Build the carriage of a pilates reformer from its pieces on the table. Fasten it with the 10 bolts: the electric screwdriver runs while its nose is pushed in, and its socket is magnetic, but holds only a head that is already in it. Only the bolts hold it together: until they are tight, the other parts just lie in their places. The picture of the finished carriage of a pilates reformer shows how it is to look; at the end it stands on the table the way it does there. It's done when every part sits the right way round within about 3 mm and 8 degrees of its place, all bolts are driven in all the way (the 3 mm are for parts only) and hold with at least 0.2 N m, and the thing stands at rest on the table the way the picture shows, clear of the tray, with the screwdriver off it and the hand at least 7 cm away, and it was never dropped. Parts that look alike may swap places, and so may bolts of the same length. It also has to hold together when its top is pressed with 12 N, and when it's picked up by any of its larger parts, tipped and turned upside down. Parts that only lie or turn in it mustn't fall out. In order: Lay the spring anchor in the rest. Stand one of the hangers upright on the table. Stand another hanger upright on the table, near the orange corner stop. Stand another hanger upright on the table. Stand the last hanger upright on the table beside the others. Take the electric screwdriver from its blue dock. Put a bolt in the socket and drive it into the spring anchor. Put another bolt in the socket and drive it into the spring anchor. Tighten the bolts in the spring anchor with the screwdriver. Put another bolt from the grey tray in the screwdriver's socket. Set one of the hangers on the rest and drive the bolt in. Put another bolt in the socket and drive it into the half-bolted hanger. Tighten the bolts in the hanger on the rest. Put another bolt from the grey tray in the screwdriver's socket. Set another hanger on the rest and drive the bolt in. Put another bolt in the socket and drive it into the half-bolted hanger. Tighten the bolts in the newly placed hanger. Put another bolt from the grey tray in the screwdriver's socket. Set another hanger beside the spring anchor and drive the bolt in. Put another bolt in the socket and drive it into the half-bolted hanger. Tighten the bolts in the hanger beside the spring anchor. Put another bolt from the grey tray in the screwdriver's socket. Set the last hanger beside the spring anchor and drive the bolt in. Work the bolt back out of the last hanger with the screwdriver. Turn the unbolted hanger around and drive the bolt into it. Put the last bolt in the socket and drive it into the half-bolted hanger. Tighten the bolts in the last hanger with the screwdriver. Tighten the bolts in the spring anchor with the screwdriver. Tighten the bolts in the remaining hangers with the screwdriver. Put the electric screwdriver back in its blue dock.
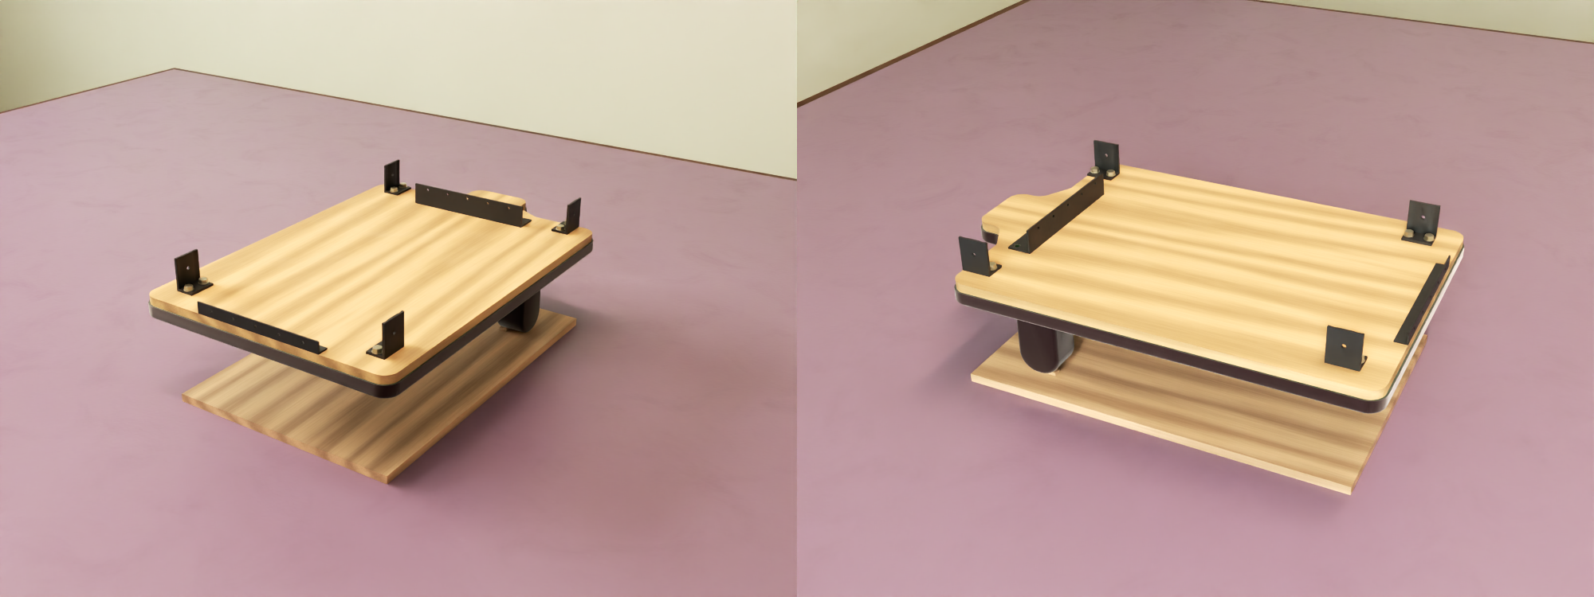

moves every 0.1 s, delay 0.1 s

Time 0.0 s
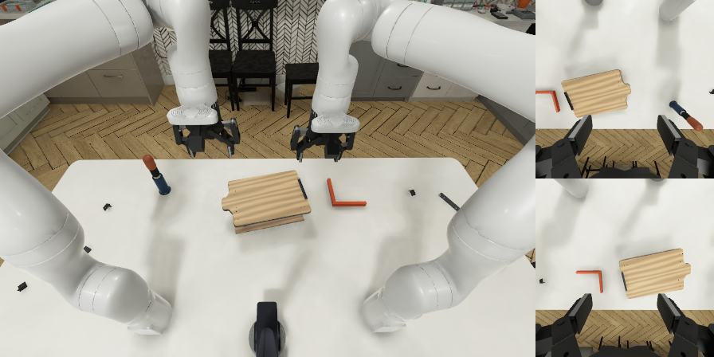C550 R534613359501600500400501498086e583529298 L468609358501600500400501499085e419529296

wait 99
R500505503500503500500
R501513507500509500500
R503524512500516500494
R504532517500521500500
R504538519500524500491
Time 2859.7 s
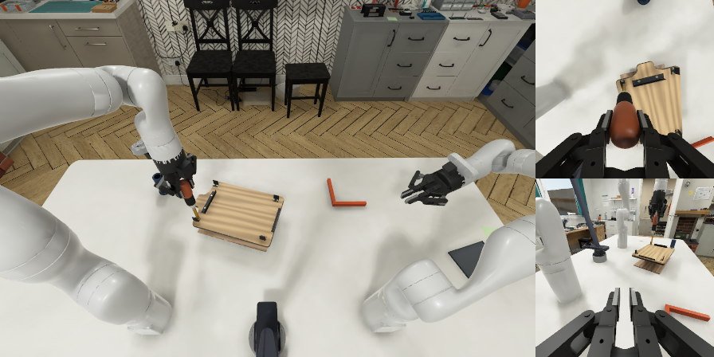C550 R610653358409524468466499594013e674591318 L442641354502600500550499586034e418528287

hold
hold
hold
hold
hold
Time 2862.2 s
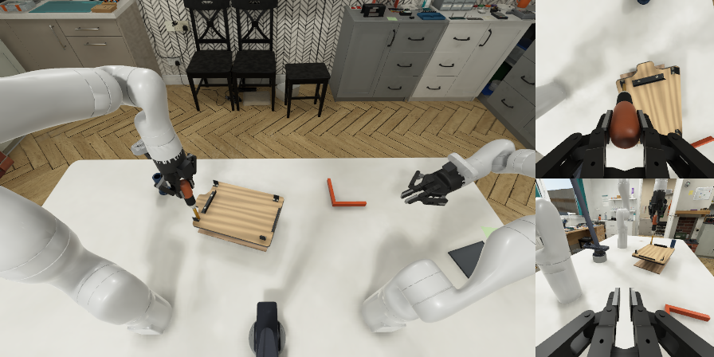C550 R610653358409524468466499594013e674591318 L442641354502600500550499586034e418528286

L499501500
hold
L500501499
hold
L501501499
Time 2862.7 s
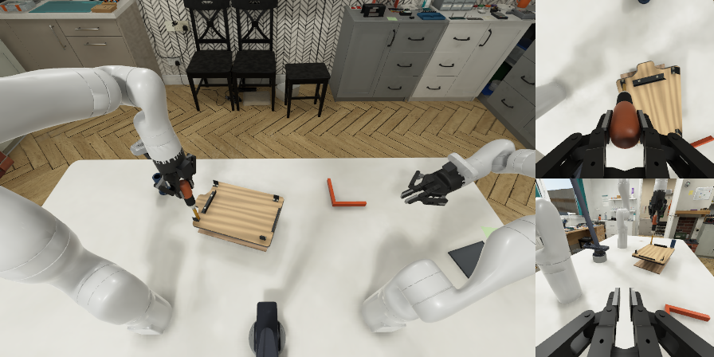C550 R610653358409524468466499594013e674591318 L442641354503600500550499586034e418528286

L501501500
L501501501
L500502501
L499502500
hold
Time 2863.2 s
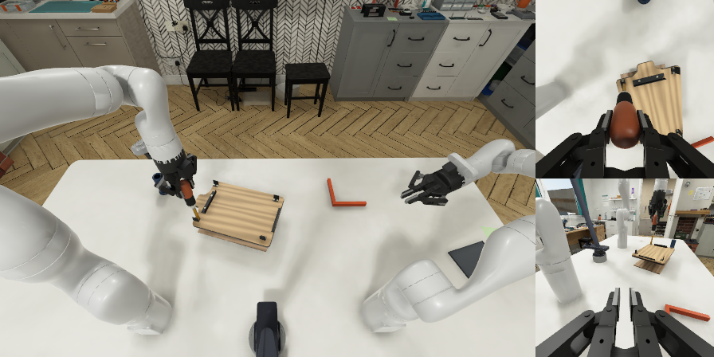C550 R610653358409524468466499594013e674591318 L442641354502600500550499586034e418528287

hold
hold
hold
hold
hold
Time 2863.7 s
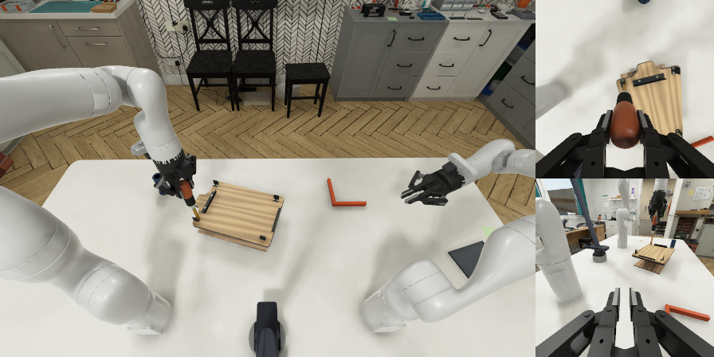C550 R610653358409524468466499594013e674591318 L442641354503600500550499586034e418528287

hold
hold
hold
hold
hold
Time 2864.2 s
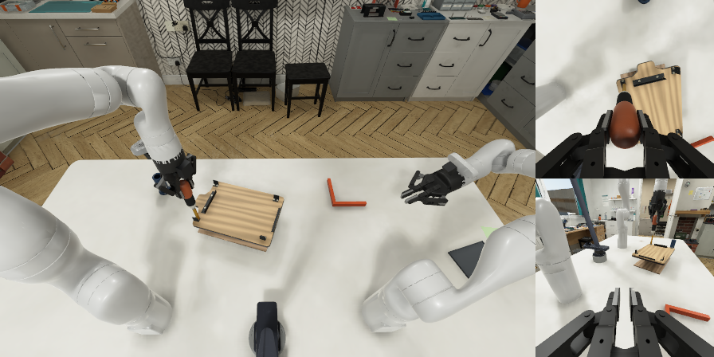C550 R610653358409524468466499594013e674591318 L442641354503600500550499586034e418528287

hold
hold
hold
hold
hold
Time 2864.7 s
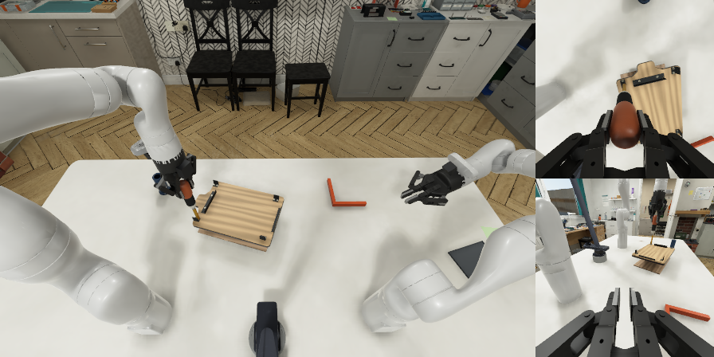C550 R610653358409524468466499594013e674591318 L442641354503600500550499586034e418528287

hold
hold
hold
hold
hold
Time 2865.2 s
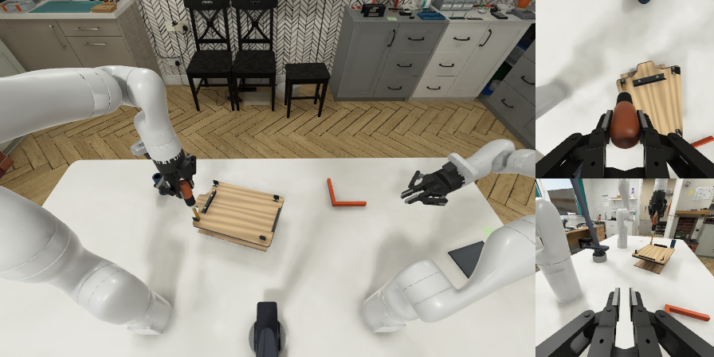C550 R610653358409524468466499594013e674591318 L442641354503600500550499586034e418528287

hold
hold
L500505500
L499509500
L499510500
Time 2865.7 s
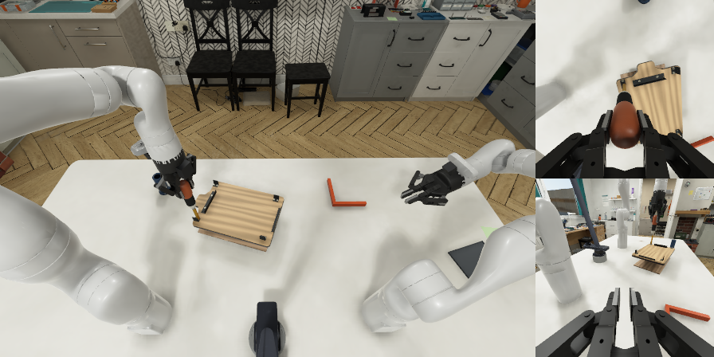C550 R610653358409524468466499594013e674591318 L442641354503600500550499586034e418528287

L499509499500500500500
L500508499
hold
L501505500
L500504500
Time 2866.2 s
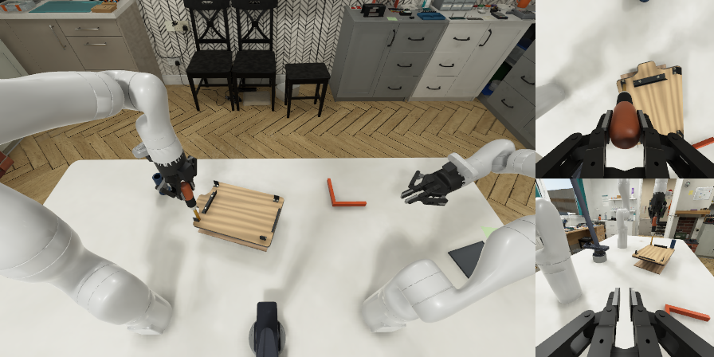C550 R610653358409524468466499594013e674591318 L442643354503600500551499586034e418528288

L499504500
L499504499
L499501499
L500494499
L500493500
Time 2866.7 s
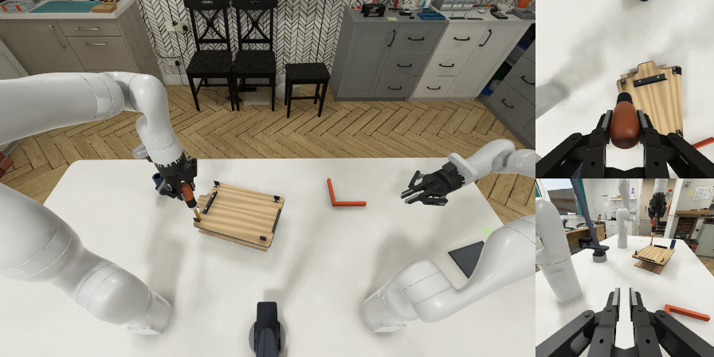C550 R610653358409524468466499594013e674591318 L442643354503600500550498586034e418528287

L500494500
hold
hold
hold
hold
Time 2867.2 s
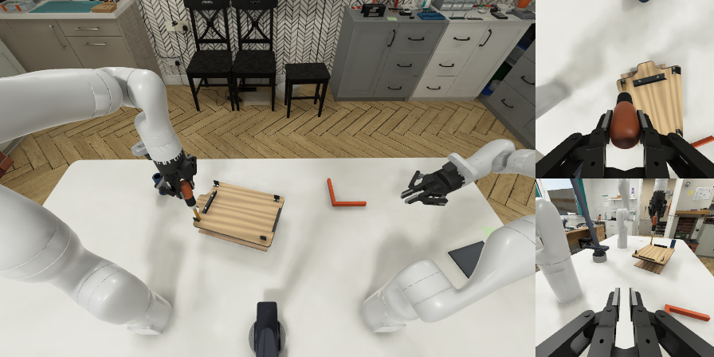C550 R610653358409524468466499594013e674591318 L442642354503600499551499586034e418528287

hold
L500499500
hold
hold
hold
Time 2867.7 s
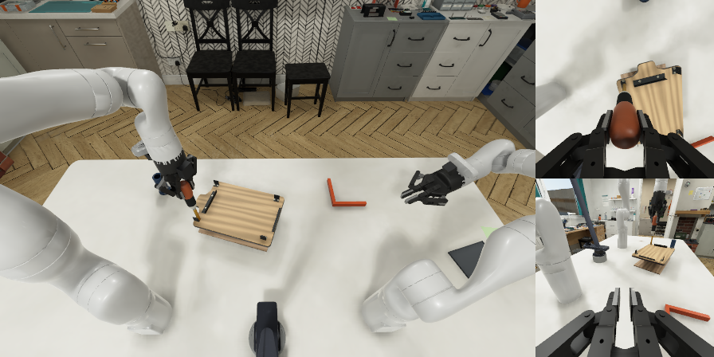C550 R610653358409524468466499594013e674591318 L442642354503600499551499586034e418528287

hold
hold
hold
hold
hold
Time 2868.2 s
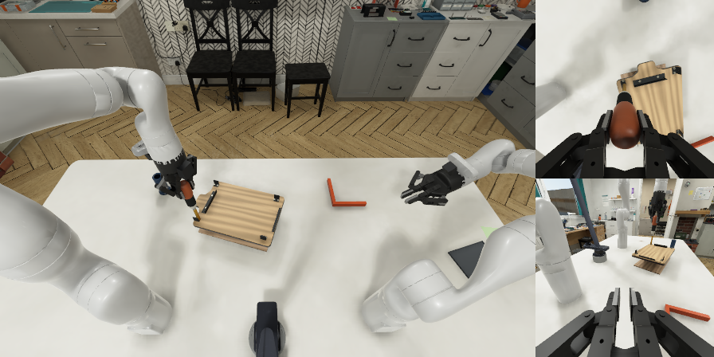C550 R610653358409524468466499594013e674591318 L442642354503600499551499586034e418528287

hold
hold
hold
hold
hold
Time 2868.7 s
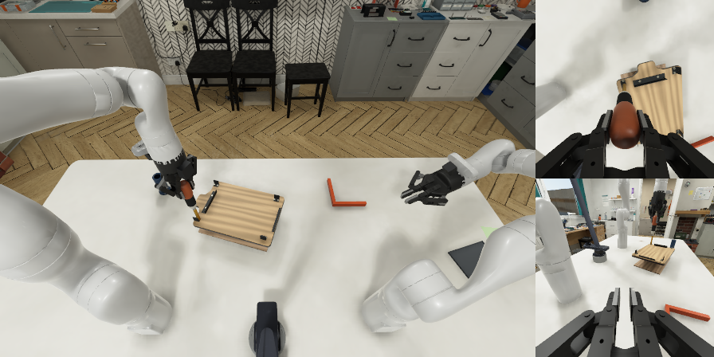C550 R610653358409524468466499594013e674591318 L442642354503600499551499586034e418528287

hold
hold
hold
hold
hold
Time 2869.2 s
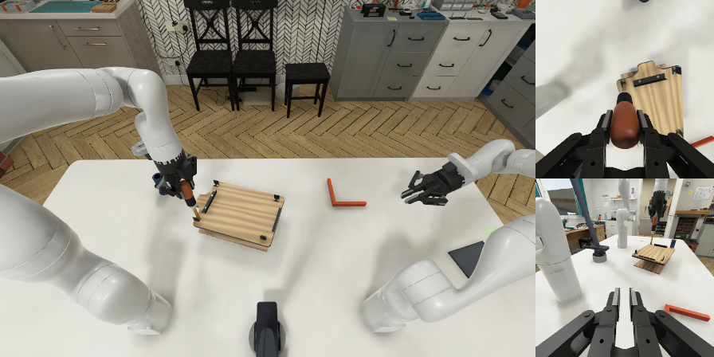C550 R610653358409524468466499594013e674591318 L442642354503600499551499586034e418528287

hold
hold
hold
hold
hold
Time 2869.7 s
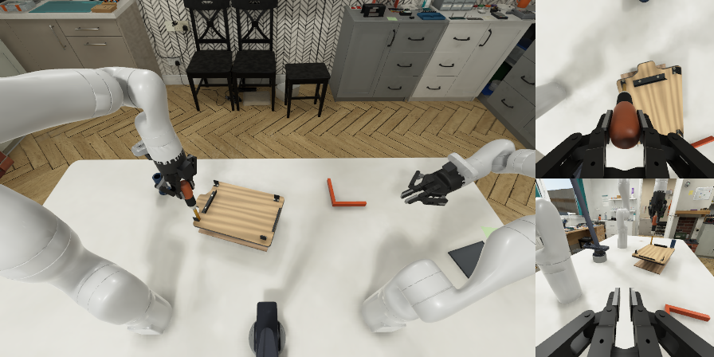C550 R610653358409524468466499594013e674591318 L442642354503600499551499586034e418528287

hold
hold
hold
hold
hold
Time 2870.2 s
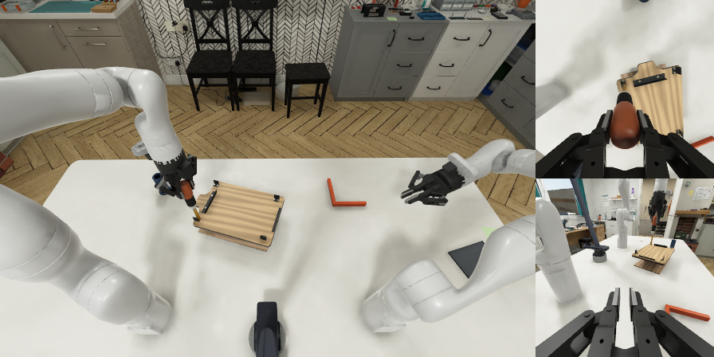C550 R610653358409524468466499594013e674591318 L442642354503600499551499586034e418528287

hold
hold
hold
hold
hold
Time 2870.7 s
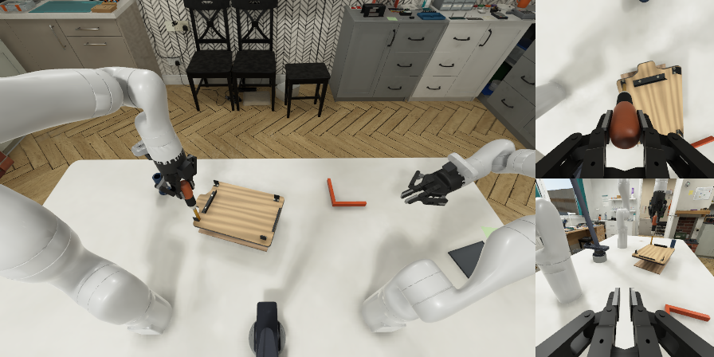C550 R610653358409524468466499594013e674591318 L442642354503600499551499586034e418528287

hold
hold
hold
hold
hold
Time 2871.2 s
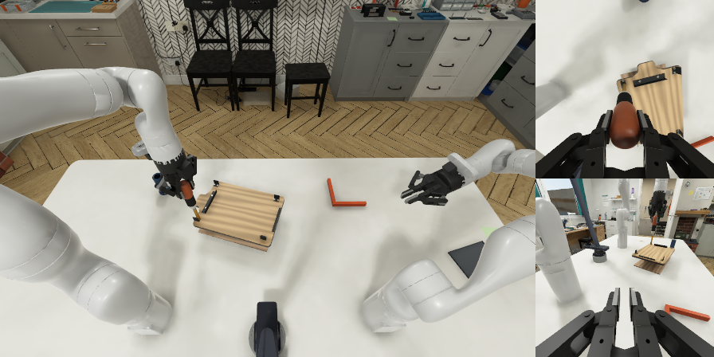C550 R610653358409524468466499594013e674591318 L442642354503600499551499586034e418528287

hold
hold
hold
hold
hold
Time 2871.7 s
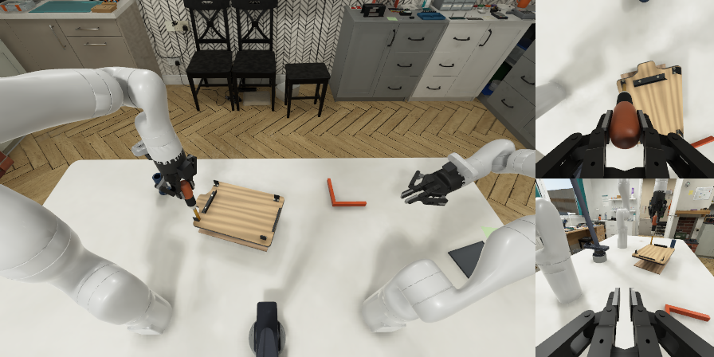C550 R610653358409524468466499594013e674591318 L442642354503600499551499586034e418528287

hold
hold
hold
hold
hold
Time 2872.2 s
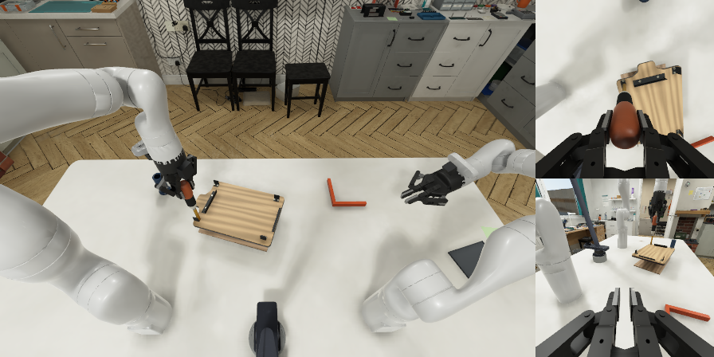C550 R610653358409524468466499594013e674591318 L442642354503600499551499586034e418528287

hold
L500501500
L501505500
L501508500
L501508500
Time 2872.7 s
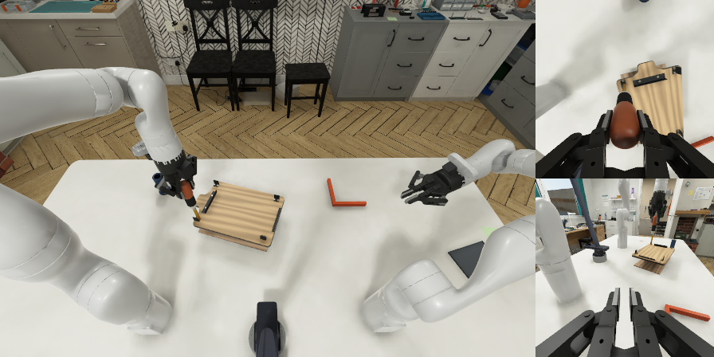C550 R610653358409524468466499594013e674591318 L442642354503600499550499586034e418528288

L500506500
L500506500
L500507499
hold
L500507499
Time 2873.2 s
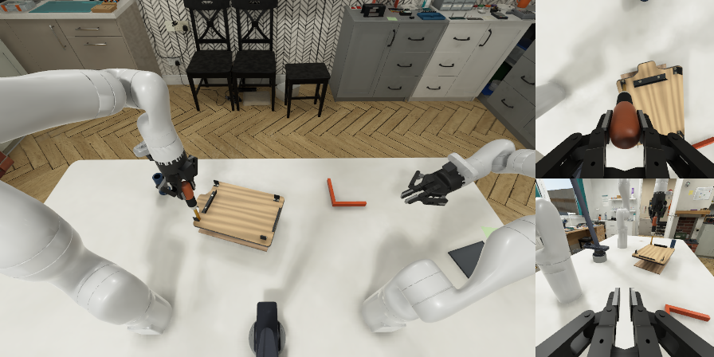C550 R610653358409524468466499594013e674591318 L442643355503600499551500586034e419528288

L500507499
hold
L500506499
hold
L499506499
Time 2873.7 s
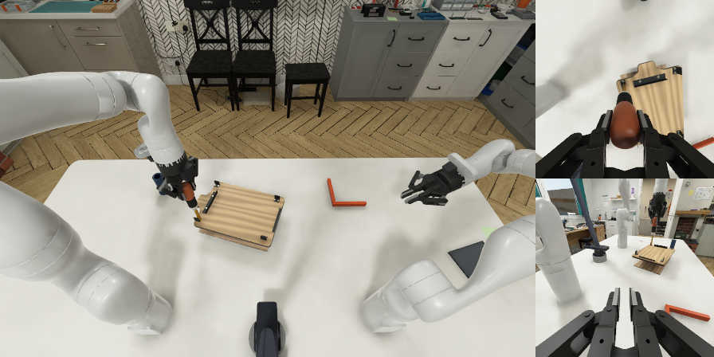C550 R610653358409524468466499594013e674591318 L442644355503600500550499586034e419528288

L499502499
L499497499
L499493499
L499494500
L500495500
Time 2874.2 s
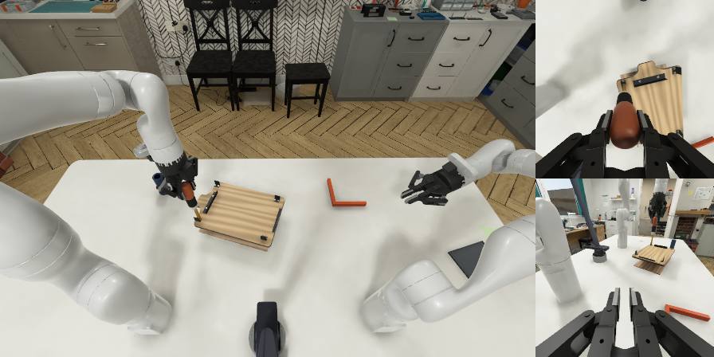C550 R610653358409524468466499594013e674591318 L442643354503600500551499586034e418528288

hold
hold
hold
hold
hold
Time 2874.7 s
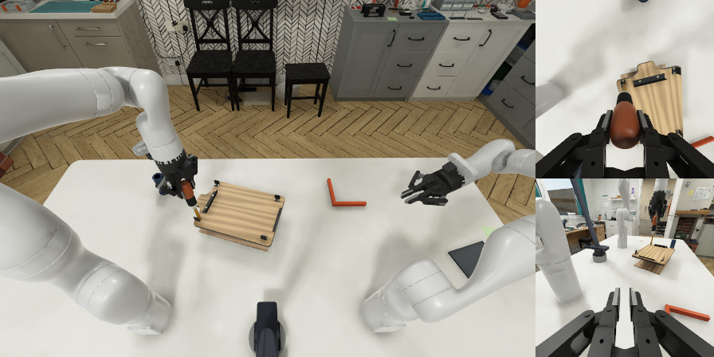C550 R610653358409524468466499594013e674591318 L442642355503600499551499586034e418528287

hold
hold
hold
hold
hold
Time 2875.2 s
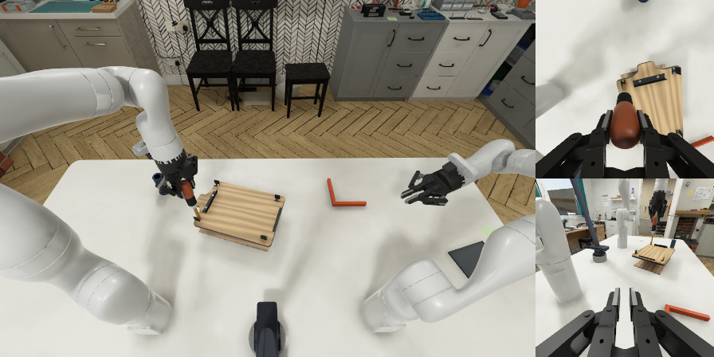C550 R610653358409524468466499594013e674591318 L442641355503600499551499586034e418528287

hold
hold
hold
hold
hold
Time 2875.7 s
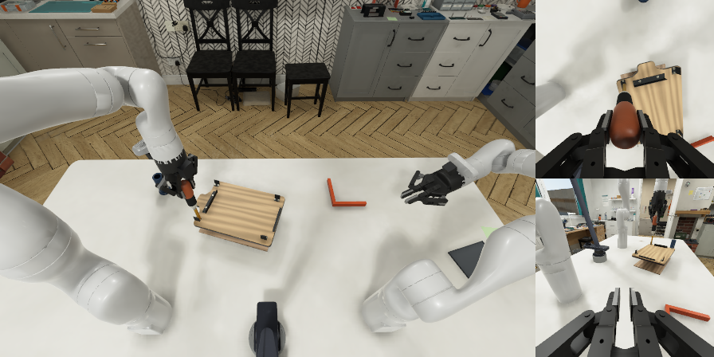C550 R610653358409524468466499594013e674591318 L442641355503600499551499586034e418528287

hold
hold
hold
hold
hold
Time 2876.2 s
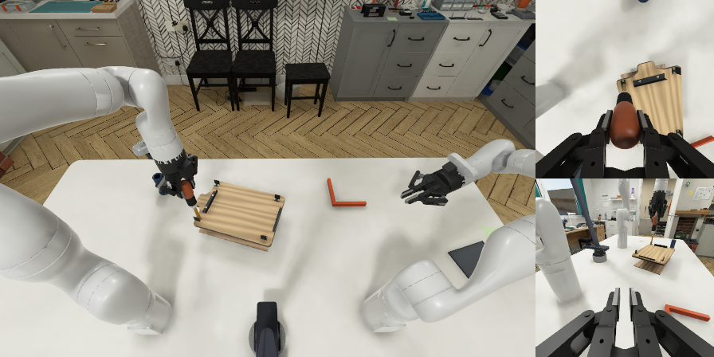C550 R610653358409524468466499594013e674591318 L442641355503600499551499586034e418528287

hold
hold
hold
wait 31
L500502500
L501505500
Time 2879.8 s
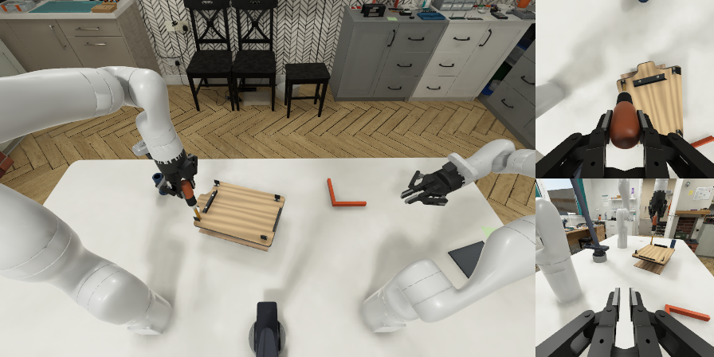C550 R610653358409524468466499594013e674591318 L442641355503600499551499586034e418528287

L502507500
L502506500
hold
L500501500
L500499500
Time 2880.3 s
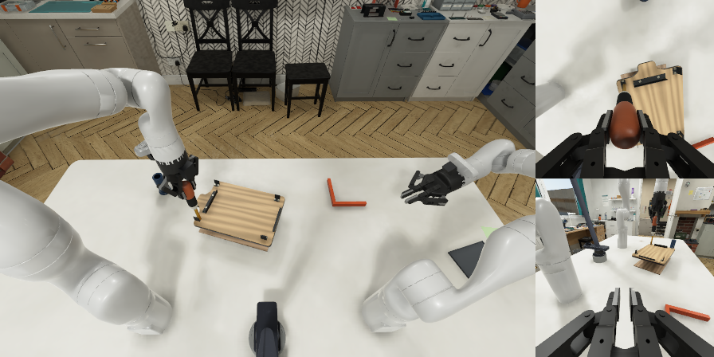C550 R610653358409524468466499594013e674591318 L443642355502600499550500586034e419528288

hold
L500500500
hold
hold
hold
